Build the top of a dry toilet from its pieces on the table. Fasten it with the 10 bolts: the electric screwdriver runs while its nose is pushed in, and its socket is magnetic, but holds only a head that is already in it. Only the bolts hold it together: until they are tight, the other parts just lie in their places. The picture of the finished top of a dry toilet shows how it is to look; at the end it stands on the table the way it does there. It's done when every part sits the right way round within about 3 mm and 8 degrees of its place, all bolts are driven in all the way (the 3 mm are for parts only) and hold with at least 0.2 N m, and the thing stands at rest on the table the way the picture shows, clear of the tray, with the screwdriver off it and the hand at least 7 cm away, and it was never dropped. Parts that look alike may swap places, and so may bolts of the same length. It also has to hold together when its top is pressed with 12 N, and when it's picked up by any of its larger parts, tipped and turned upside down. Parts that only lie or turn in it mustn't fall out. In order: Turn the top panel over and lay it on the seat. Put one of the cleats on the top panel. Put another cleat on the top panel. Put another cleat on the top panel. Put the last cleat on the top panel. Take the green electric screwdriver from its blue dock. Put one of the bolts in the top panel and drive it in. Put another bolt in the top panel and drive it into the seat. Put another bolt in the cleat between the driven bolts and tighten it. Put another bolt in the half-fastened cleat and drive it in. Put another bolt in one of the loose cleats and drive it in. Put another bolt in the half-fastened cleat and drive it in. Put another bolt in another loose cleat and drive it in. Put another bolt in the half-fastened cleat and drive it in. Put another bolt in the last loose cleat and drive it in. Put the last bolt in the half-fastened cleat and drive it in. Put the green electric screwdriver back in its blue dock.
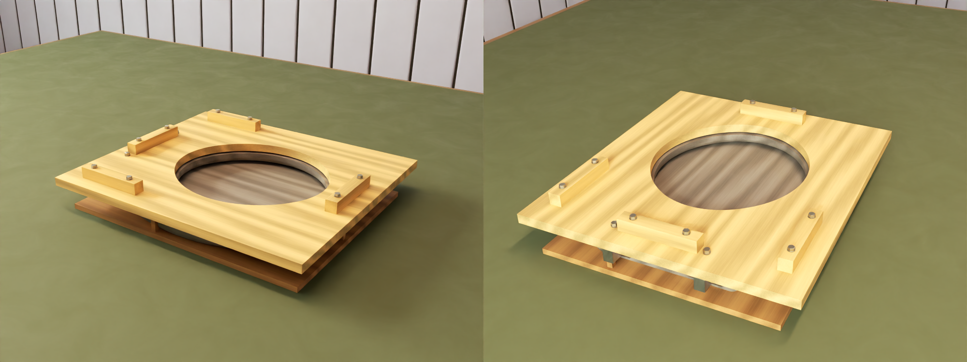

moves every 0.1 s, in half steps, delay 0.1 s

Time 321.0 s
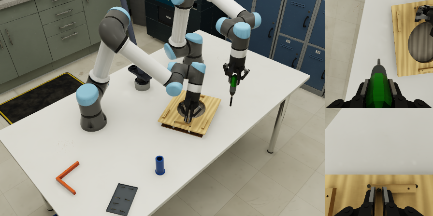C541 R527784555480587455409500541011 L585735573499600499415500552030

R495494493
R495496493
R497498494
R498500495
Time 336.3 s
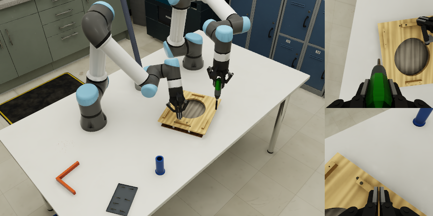C541 R515779557515582445403501476002 L559735564500600500415500552030

R490512506491480500500 L398502466
R492516502494488499500 L396500465
R497520501 L397498467
R500520500 L408500473
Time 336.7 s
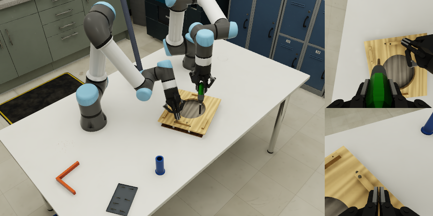C541 R513782558523579442407500464002 L537735556500600500415500552030

L438512480
R500504500 L469520490
L493514496
L498504499
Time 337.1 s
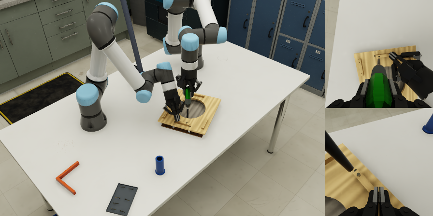C541 R513783558523578442407500464000 L525738553499600500415500552030

R500504500
hold
hold
hold
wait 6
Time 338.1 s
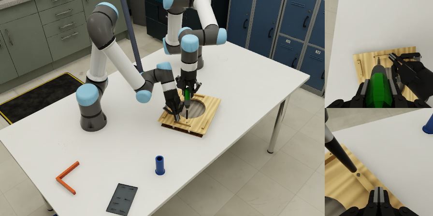C541 R513783558523578442407500464000 L525738553499600499415500552030

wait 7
L500502500
L500512500
L500520500
L503524499
